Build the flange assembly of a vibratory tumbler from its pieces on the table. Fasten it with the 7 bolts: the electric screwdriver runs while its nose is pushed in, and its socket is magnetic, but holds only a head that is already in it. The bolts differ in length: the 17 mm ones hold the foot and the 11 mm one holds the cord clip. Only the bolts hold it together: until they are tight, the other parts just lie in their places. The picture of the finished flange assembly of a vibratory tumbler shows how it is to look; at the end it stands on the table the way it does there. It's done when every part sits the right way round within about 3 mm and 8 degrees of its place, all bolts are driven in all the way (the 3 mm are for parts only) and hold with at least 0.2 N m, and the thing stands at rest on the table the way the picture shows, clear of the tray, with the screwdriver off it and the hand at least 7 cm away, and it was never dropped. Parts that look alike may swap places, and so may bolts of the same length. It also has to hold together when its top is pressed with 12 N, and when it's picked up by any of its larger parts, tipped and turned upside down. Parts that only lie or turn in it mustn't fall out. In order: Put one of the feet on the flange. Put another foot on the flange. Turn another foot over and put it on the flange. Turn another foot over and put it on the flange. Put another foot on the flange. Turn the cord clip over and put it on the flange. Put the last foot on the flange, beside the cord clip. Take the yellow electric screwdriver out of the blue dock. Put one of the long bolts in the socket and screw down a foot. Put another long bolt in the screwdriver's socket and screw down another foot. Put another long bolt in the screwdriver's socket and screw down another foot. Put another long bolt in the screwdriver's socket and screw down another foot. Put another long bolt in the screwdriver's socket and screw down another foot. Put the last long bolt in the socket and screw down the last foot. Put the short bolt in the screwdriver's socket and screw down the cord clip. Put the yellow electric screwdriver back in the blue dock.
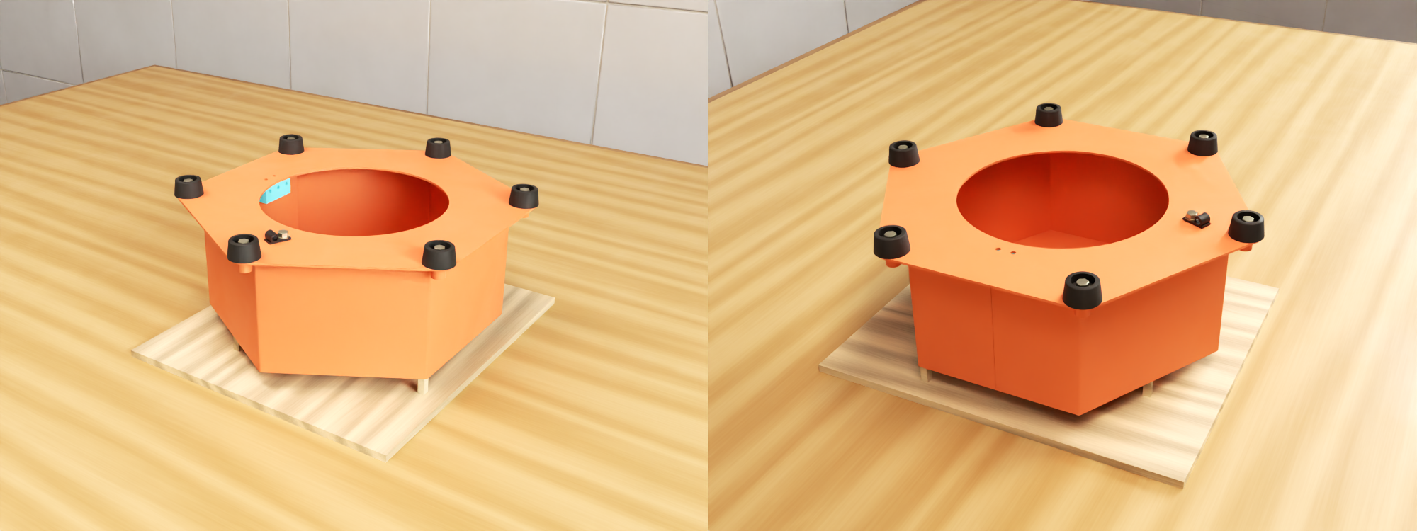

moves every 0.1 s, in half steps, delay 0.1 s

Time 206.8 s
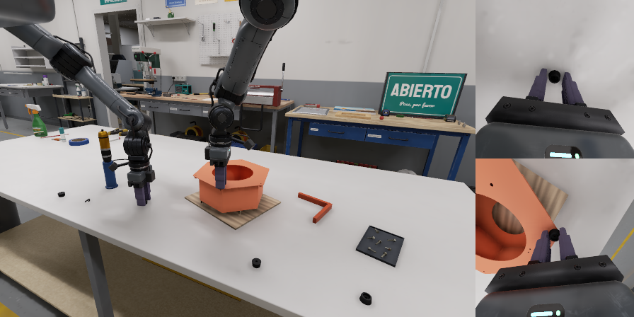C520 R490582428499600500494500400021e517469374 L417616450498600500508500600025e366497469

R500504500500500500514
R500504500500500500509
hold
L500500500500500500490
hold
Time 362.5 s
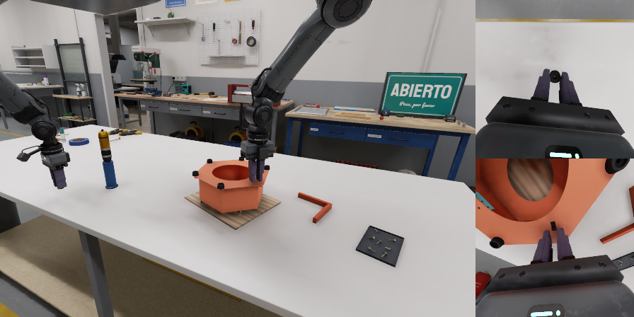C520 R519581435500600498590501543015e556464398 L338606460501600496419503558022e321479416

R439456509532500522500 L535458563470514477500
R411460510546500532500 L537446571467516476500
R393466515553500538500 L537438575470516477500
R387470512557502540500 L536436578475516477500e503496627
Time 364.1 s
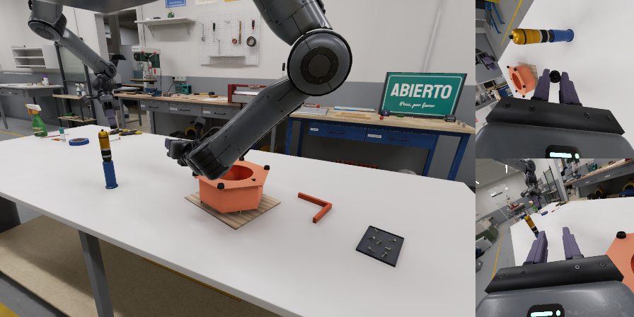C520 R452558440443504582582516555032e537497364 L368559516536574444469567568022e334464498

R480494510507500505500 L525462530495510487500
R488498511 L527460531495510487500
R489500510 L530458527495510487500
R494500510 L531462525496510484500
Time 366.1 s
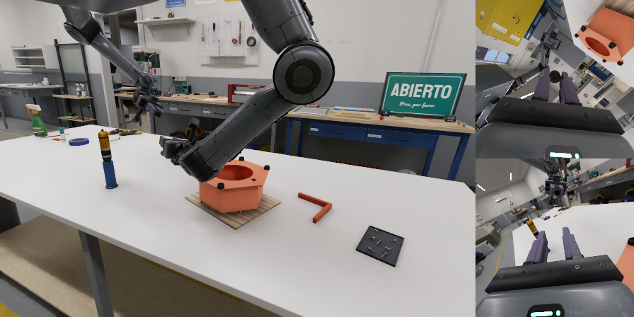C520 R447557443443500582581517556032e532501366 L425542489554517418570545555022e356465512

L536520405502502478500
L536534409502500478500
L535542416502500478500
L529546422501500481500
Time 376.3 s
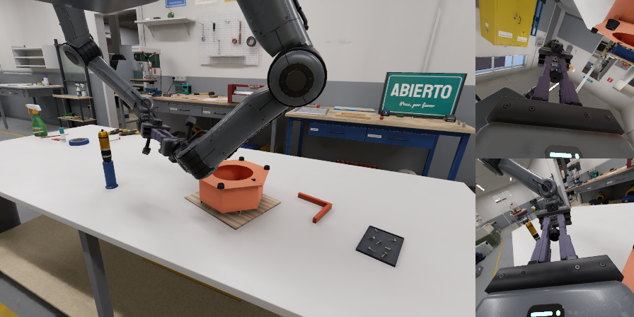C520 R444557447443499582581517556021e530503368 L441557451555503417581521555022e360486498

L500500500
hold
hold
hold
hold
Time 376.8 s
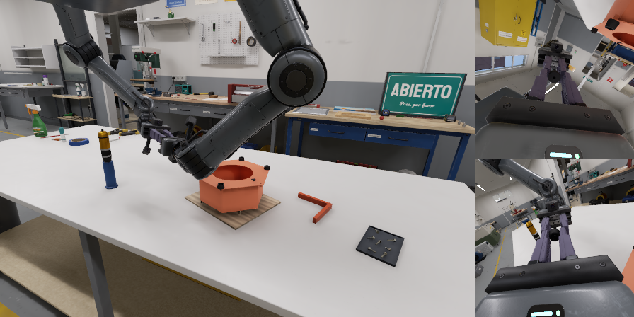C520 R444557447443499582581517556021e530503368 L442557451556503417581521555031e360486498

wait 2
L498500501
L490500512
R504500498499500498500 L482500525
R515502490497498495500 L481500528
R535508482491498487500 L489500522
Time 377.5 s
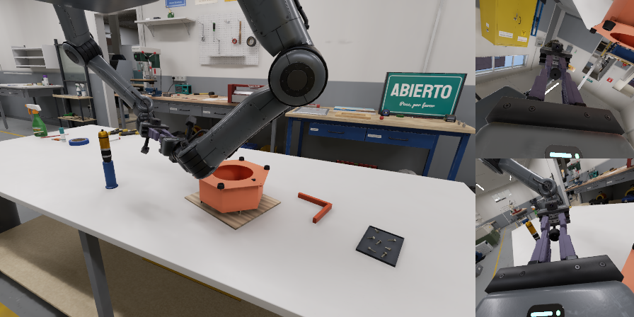C520 R445557447443500582581516556021e530502368 L439557455555503417581521555031e359485499

R564518480479498473500 L497500511
R588524483469498458500
R601530486462494450500
R603532482460490449500
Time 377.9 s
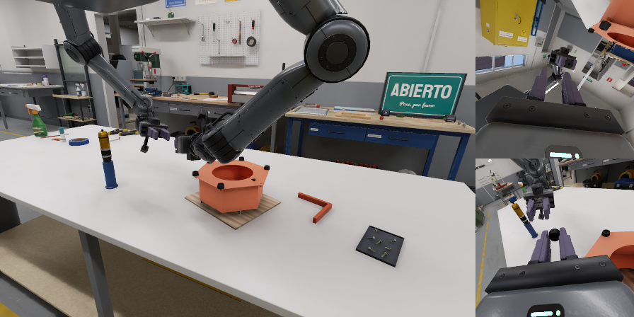C520 R460560442446529579583506555021e544492366 L438557457556503417581521555031e359484500

R607532480458488450500
R611532478458488450500
R611530478456486451500
R608530478455484453500e531440525
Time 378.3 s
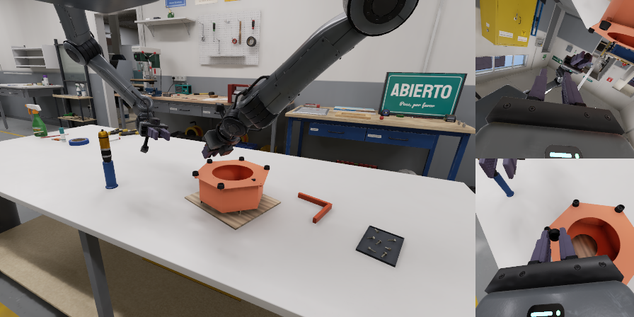C520 R481565439457565562579494561021e558473366 L438557457556503417581521555031e359484500

R611528478454480454500
R611526478452480455500
R608524482454480459500
R598524480456482462500
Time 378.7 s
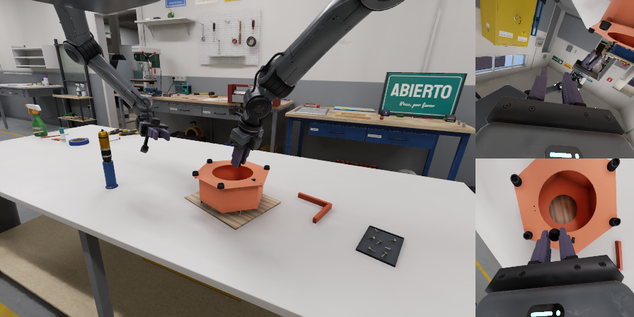C520 R506569434478593530566491574021e564460375 L438557457556503417581521555031e359484500

R583520482461484468500
R563518487468488478500
R534522491483494489500
R512524496494498497500
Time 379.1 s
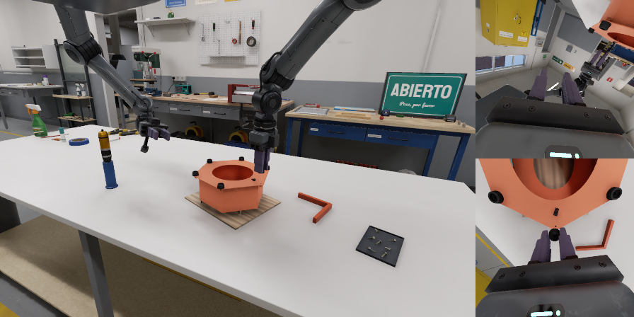C520 R525572432500600500555500583021e562457390 L438557457555503417581521555031e359484500

R501518497
hold
R498500501
hold
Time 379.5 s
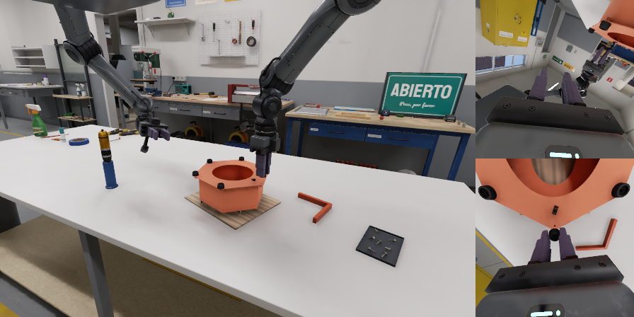C520 R525575431500600499555501584021e560459392 L438557457555503417581521555031e359484500

hold
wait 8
R500502500
R499514503
R496524505
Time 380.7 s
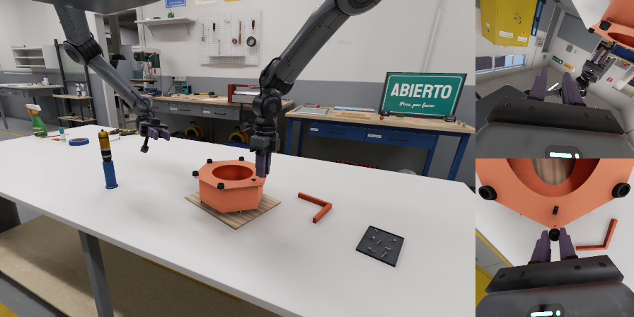C520 R525576431500600499555501584021e560459392 L438557457555503417581521555031e359484500

R495526503
R499522503
R501514502
R500508500
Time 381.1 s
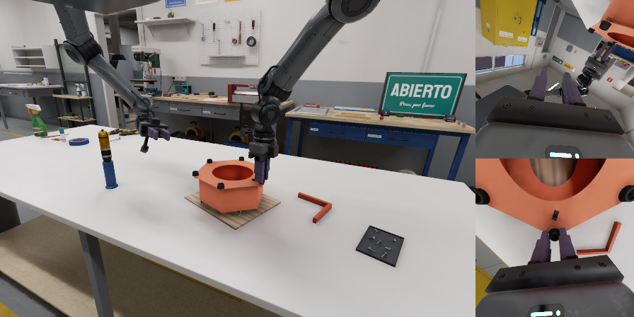C520 R525581432500600499555501584021e558462394 L438557457555503417581521555031e359484500

R500506500
R502506499
hold
R502500499500500500515
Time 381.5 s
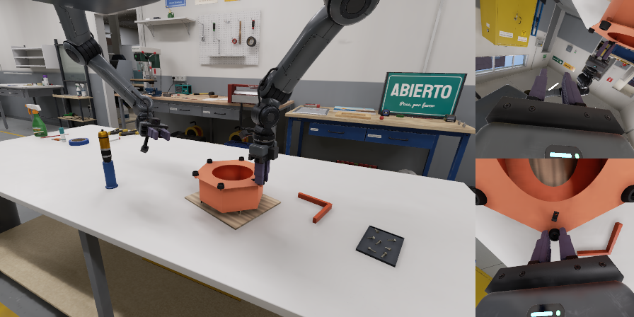C520 R525582432500600499555501584021e558463394 L438557457555503417581521555031e359484500

R502500499499500498509
hold
R498500501500500500500
hold
hold
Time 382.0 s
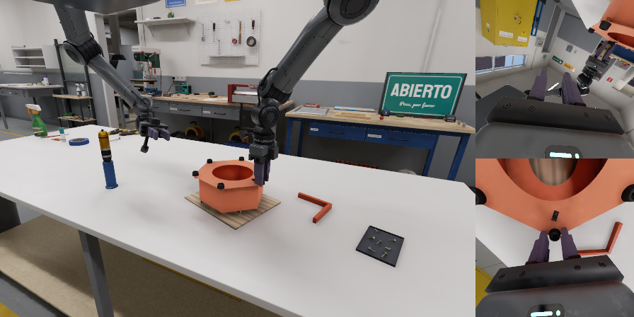C520 R525582432501600499555501584030e558463394 L438557457555503417581521555031e359484500

hold
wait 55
R502496499 L504498503503500501500
R502480499 L514490513510500502500
R508464494500502500500 L528480528521500501500
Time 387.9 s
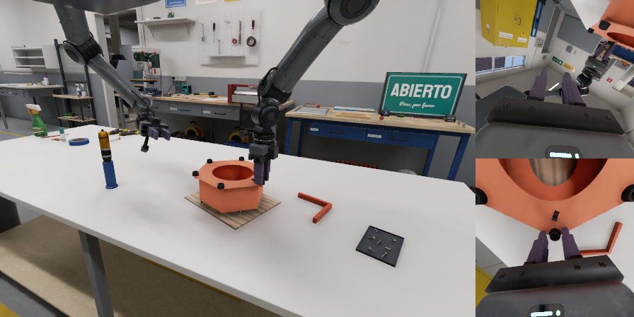C520 R525581432501600498555501584030e558463394 L438557457555505417581520555031e359484500

R526458473500508500500 L544466545533502503500
R546458449500514500500 L555456555543504505500e492450536
R556464435500518500500e532460423 L559452562549506504500
R561470430500518500500e525470406 L555450566552508504500
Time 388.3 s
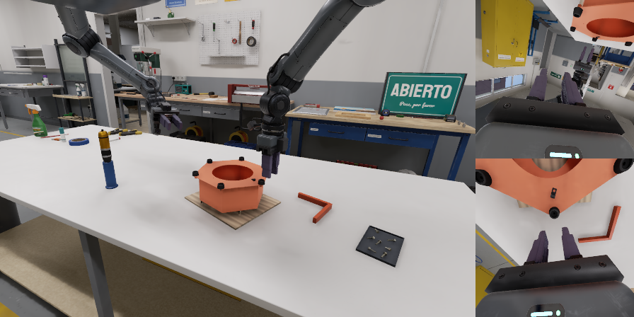C520 R530573426501600499560501580030e563456385 L447550466554525419582509557031e357476506

R563474426500520500500 L545444569556512507500
R566474423498520501500 L530438570561516509500
R566472427500520500500 L509432570564520510500
R563472426500520500500 L489428569563524512500
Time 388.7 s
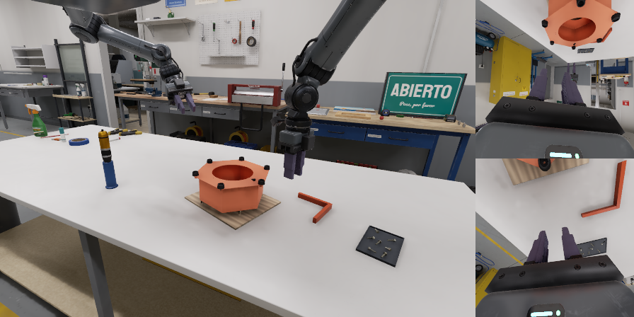C520 R546566408500600499572501569030e568449364 L457535484543564436587487547031e359464514

R560474426500518500500 L463430562560528516500
R561474427500518500500 L444430556558528517500
R561472430500520500500 L427434550553528520500e491426514
R556474435500518500500 L418438543547528521500e489416510
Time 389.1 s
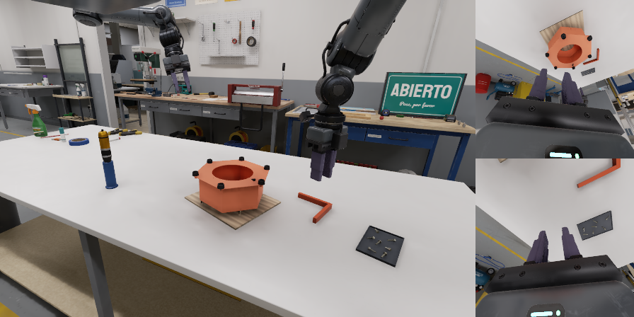C520 R559560392500600499582501558030e566443343 L448519499525591466596481521031e360449519

R547478446498514501500 L416442537541526522500e484416504
R536484456498510501500e485488463 L416450530535522520500e483424498
R524490467500508500500 L428458522527518517500e483434493
R518492482 L446468517521516514500e490436494
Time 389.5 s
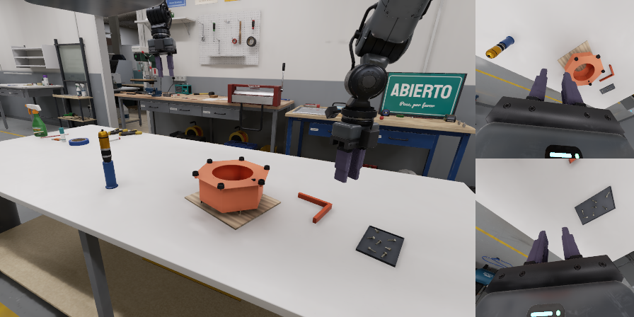C520 R568555381499600499587501549030e561440330 L430505507508599493600492499031e356432520

R507500492499502498500e497500495 L461480511513510511500e495452494
L474486507506506508500
L487494500503502505500e501486497
L497498499
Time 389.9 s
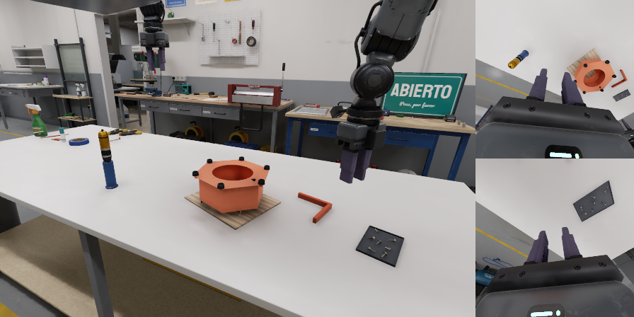C520 R569555379500600499588500548030e561438328 L423501509501600502600500492031e354421518

hold
L500500500500500500500
R500500500
B499500506
B496500518
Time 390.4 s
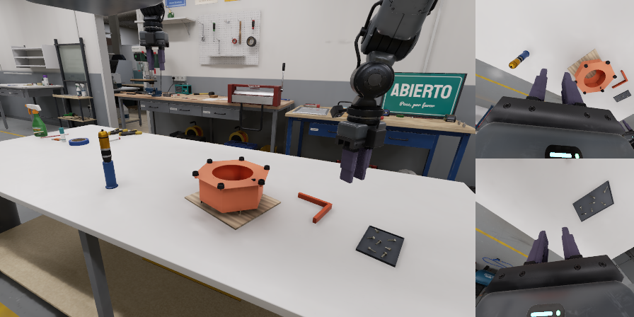C520 R569555379500600499588500548030e560439328 L423501509500600502600500492031e354420518

B493500534
B490499548
B487499559
B486499566
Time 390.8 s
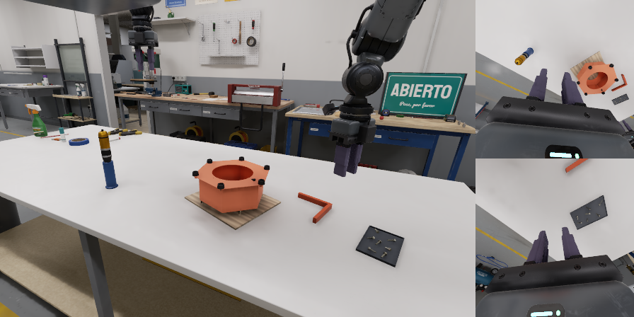C520 R569555388500600499584500554030e565439338 L413501507500600502600500499031e341420508

B486499568
B486499566
B487499559
B490499549
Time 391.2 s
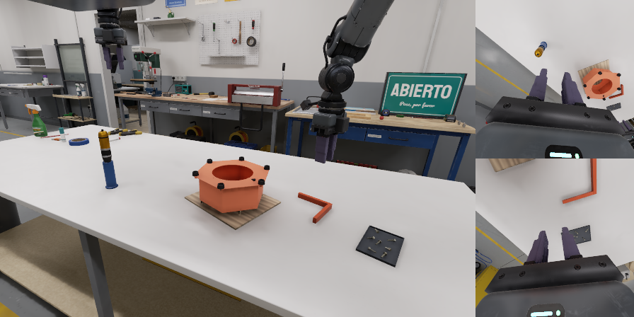C520 R564555411501600499571500570030e570439361 L388501496500600502598500519031e316420482

B493499536
B496500520
hold
hold
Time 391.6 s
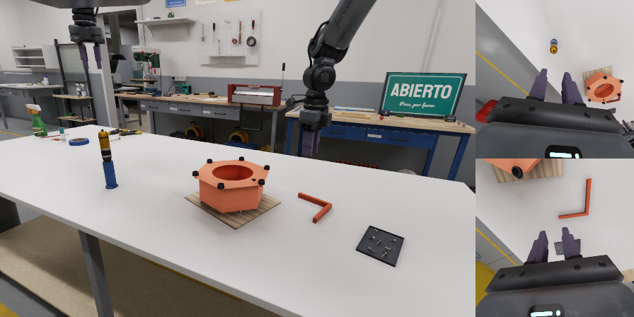C520 R559555426501600499561500579030e571439375 L372501485500600502594500533031e305420465

hold
hold
hold
hold
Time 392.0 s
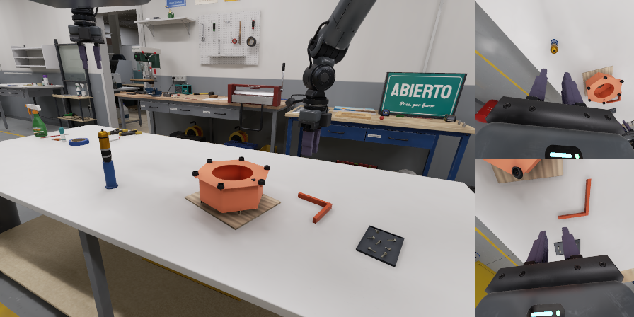C520 R559555425501600499561500579030e571439375 L372501485499600502594500533031e306420466

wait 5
R500506500 L500506500
R500516500e500516500 L500516500e500516500
R500528500e500532498 L500528500e500532500
R500540498e500544496 L500540500e500542500
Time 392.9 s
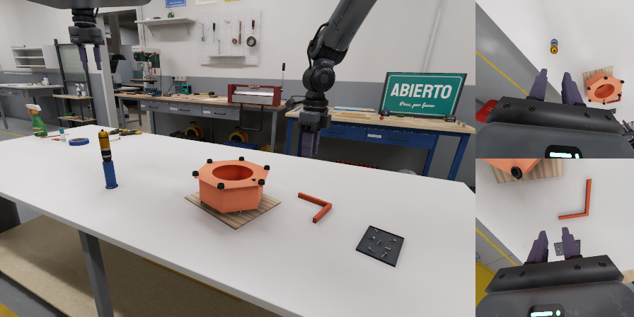C520 R559556426501600499561500579030e571440375 L372503486499600502594500533031e306422466

R500550498e500550498 L500548500e500550500
R500556500e500558500 L500556500e500558498
R500562500e500564500 L500562500e500564498
R500566500e502568500 L500568500e500568498
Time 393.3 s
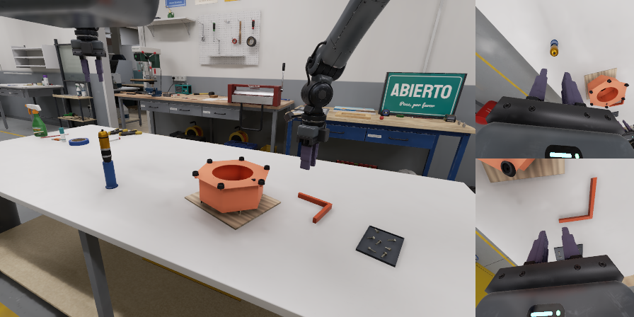C520 R559567425501600499561500579030e571451375 L372513485499600502594500533031e305433466

R500568500e502568500 L500568500e500568496
R500566500e504568500 L500566500e500566496
R500562500e504564498 L500562500e502562494
R500556500e506558500 L500556500e502558494
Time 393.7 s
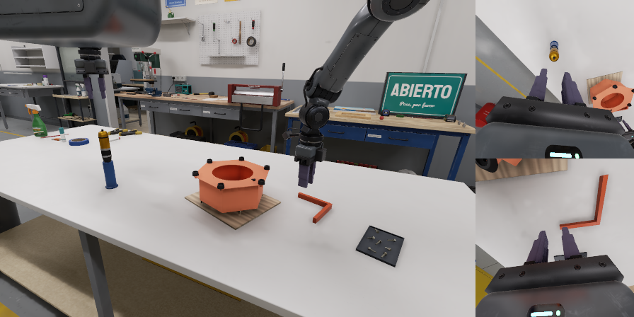C520 R559582425501600499561500579030e570466375 L372528485500600502594500533031e305448466

R500548500e508550499 L500548500e502550494
R500538500e508540499 L500538500e501538492
R500526500e508528499 L502526500e502526494
R500514500 L502514500
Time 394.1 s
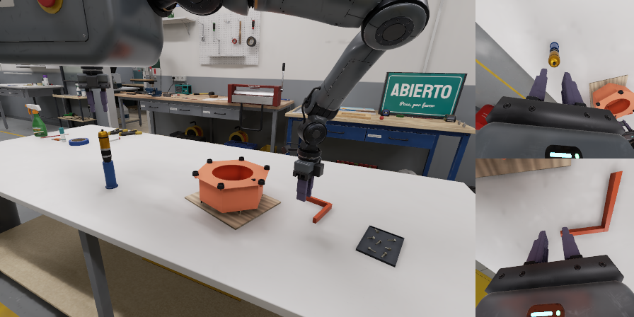C520 R559593425501600499561500579030e570477375 L372539485500600502594500533031e305459466

hold
hold
hold
hold
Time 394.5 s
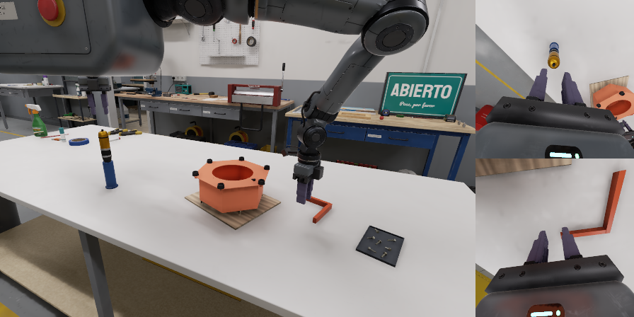C520 R559595425501600499561500579030e571478375 L372541485499600502594500533031e305460466

hold
R500500502
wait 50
R508498493500502500484 L500506498500496500531e500494500
R519496485 L500518496500490500500e502492502
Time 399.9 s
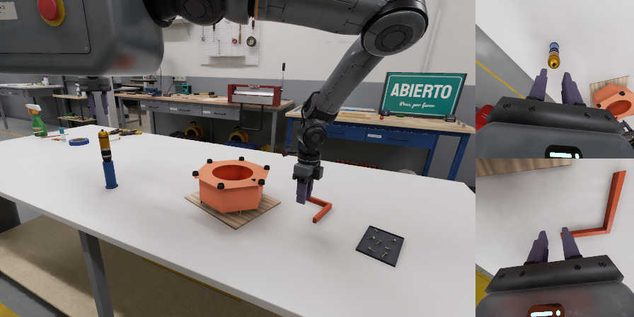C520 R559595425501600499561500579030e571479375 L372541485499600502594500533031e305460466

R538494471500506500500 L501530492500488500500e504494504
R561492458500510500500 L503540490500488500500e506496506
R577490447500510500500 L501536492500490500500
R583488445500512500500 L500526496
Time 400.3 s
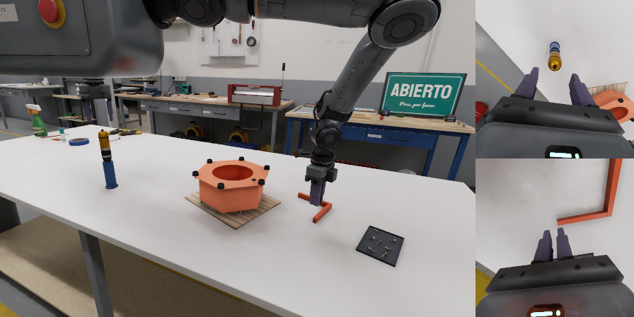C520 R567594420501600499565500576014e571476370 L372548484499600502591500540061e307459467

R583488444500512500500 L500516500
R584490442500512500500
R584492440500512500500
R585492444500512500500
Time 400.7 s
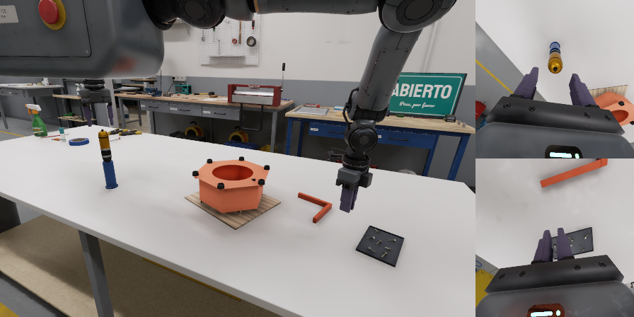C520 R585591407501600499571501570014e570471362 L372551483499600502591500542062e307460468

R583490446500512500500
R579488449500512500500
R567490454500510500500
R554498462500508500500
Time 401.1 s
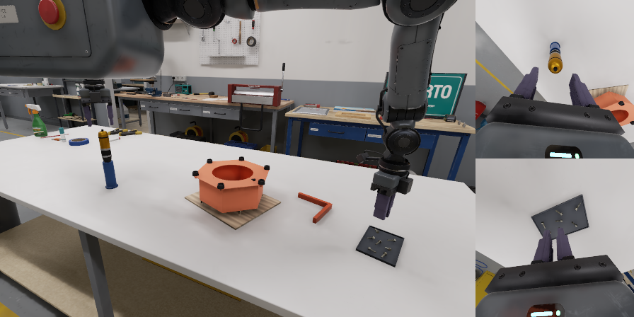C520 R605589394500600499578501563014e569469359 L372551483499600502591500542062e307460468

R536508476500506500500
R515516491
R502518500
hold
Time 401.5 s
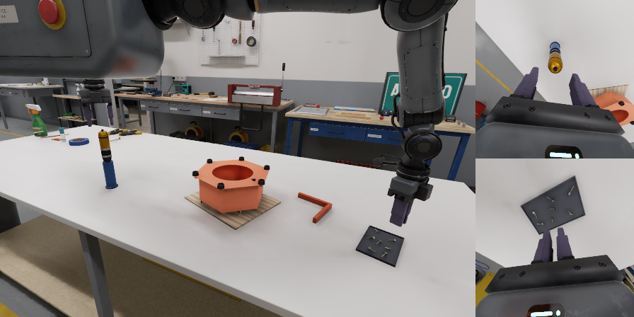C520 R611590389500600499580501560014e570470361 L372551483499600502591500542062e307460468

hold
hold
hold
hold
hold
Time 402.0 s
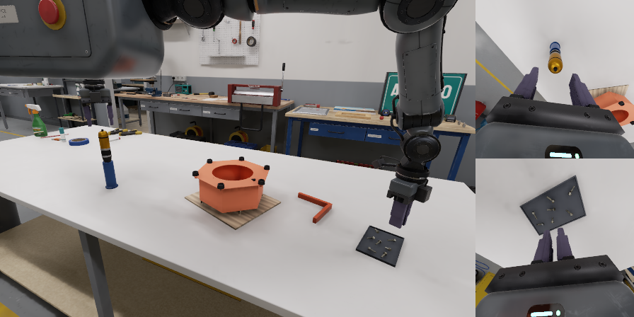C520 R611591389500600499580501560014e570471361 L372551483499600502591500542062e307460468

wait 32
R500500500500502500496 L500502502
R500502502500512500500 L498518506
R502504504500526500500 L495538508
R502506506500542500506 L494556506
R501508508500556502500 L496568502
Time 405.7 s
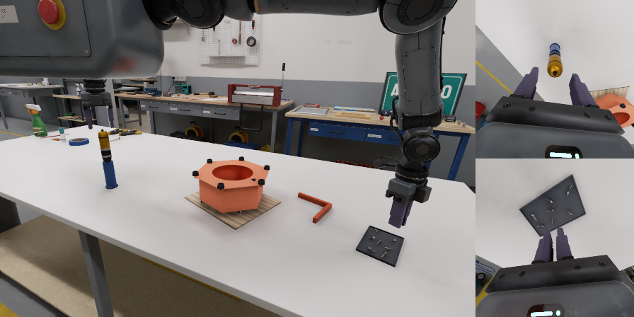C520 R611592390500600499586501552010e570471362 L372555484499600502591500542062e307462468

R501510510500566502500 L500570502
R503510510500570502500 L502564500
R503510510498570500500 L502552500
R501510510498570500500 L502538500e509512507
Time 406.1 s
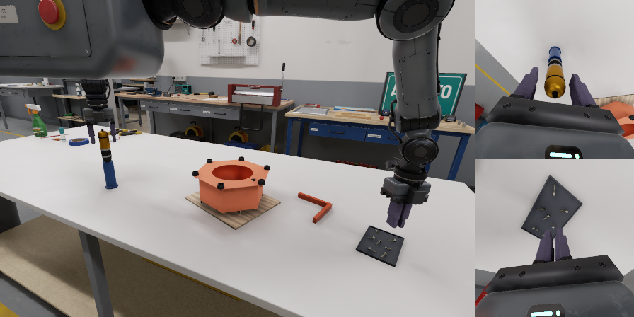C520 R610594393498600499600502506010e570474364 L372570485499600501591500542062e310469471

R501510512500570502500 L500522500
R503512512500572502500 L500512502
R501512510498572502500 L500510500
R501510510498570502500 L500508500500500500460
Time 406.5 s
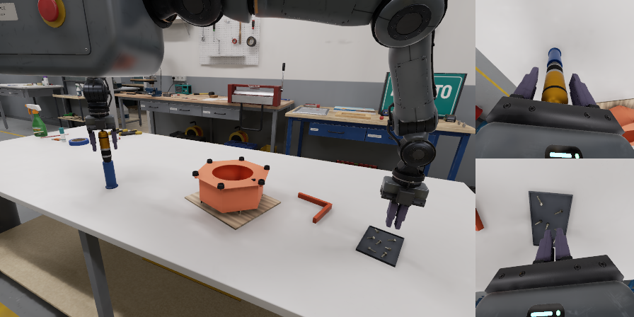C520 R610596396497600500588503453010e570476367 L372576485499600502591500542062e311471472

R503510512498570502500 L500504500500500500460
R505510510498570502500 L500506498500500500460
R503510510496570502500
R503510508496570502500 L500506498500500500460
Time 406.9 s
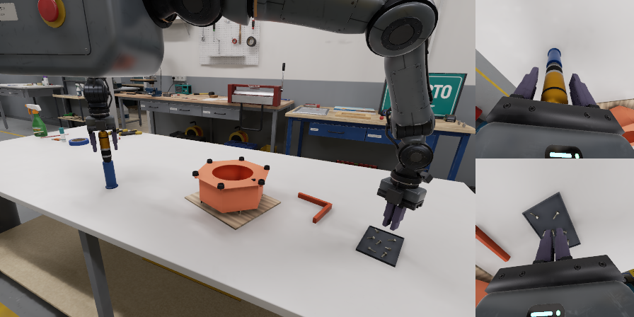C520 R611599400495600501552504415010e570480370 L372577485499600502591500542060e311471472

R503510508498568500500 L500506498500500500460
R502510506498562500500 L502506498500500500464
R503510508498552502500
R500514506498540502500
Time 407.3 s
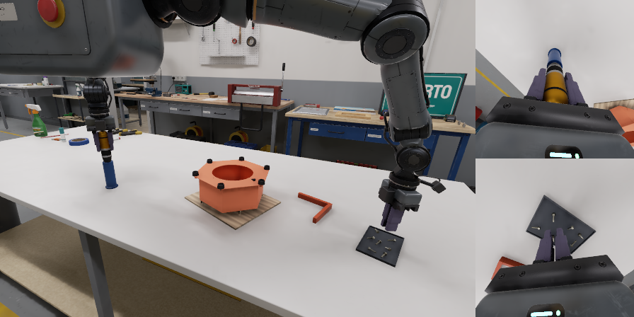C520 R612601403495600502503502400010e570483372 L372577485499600502591500542036e311471472

R500518500498522500500
R500520498
R502512498
hold
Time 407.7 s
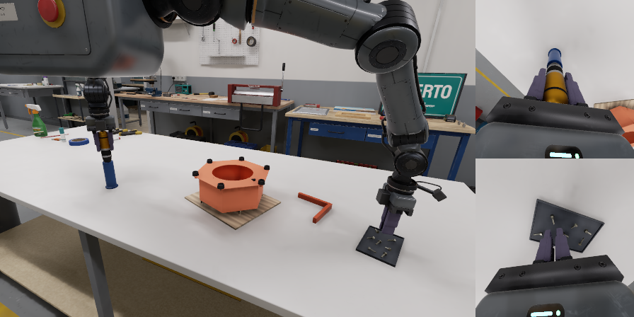C520 R612605404494600502484501401010e569487375 L372577485499600502591500542036e311471472

R502500500
hold
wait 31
R504502498 L500500498
R510510497 L500482498
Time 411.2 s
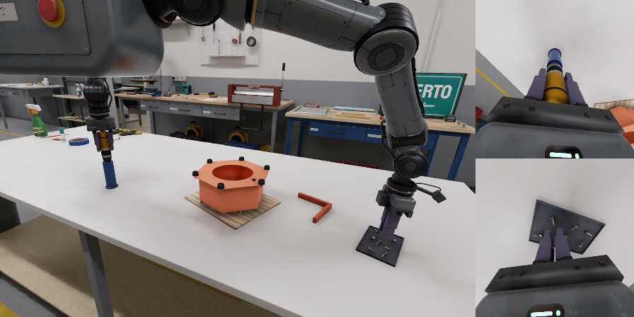C520 R612606404494600502484501401010e569487375 L372577485499600502591500542036e311471472

R512520497 L500456498
R510522497 L498422502
R506520500 L498402506
R504514502e499508510 L500398504e485454485
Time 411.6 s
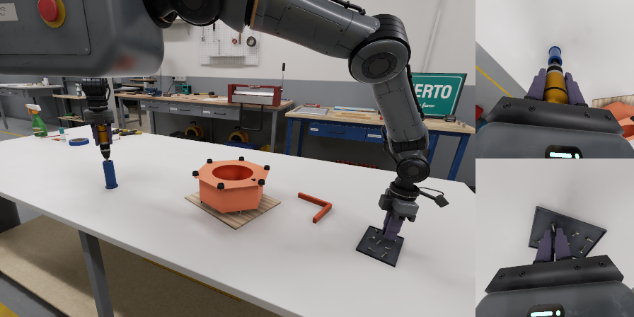C520 R614609403494600502484501401010e568492378 L371568485499600502591500542036e309468470

R500510502 L500404502
R500506500 L500416500e493448486
R500506498 L498432502e499444490
L500452502
